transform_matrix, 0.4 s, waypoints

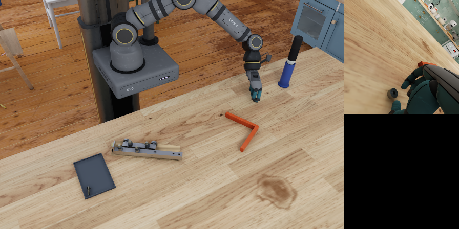R 444 374 13, 0 -1 -100, 91 -42 0, 15, tips 14 20 90, 14 59 92, 5 37 62. Base. Camera 1116 -384 846, -62 36 -70, 49 87 1
matrix: 0.418 0.909 0.002 0.444 0.909 -0.418 -0.005 0.374 -0.004 0.004 -1.000 0.013; gripper: 0.015; thumb: 0.014 0.020 0.090; index: 0.014 0.059 0.092; middle: 0.005 0.037 0.062
base: 0.000 0.000 0.000

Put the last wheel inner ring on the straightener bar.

matrix: 0.416 0.909 0.003 0.448 0.909 -0.416 -0.003 0.378 -0.002 0.004 -1.000 0.008; index: 0.014 0.058 0.092
